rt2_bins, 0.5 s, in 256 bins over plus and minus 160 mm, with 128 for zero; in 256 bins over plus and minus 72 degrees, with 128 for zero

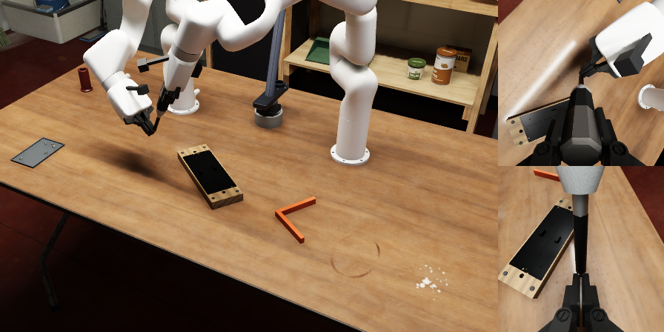R 446 -176 168, 13 75 -65, 98 -17 0, 2. L 459 -75 318, -3 -45 -89, -73 -60 33, 30. Camera 1548 773 1049, -71 -39 -58, -48 88 0

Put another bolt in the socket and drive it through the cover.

0 128 128 128 128 128 128 255 127 127 128 133 142 160 255
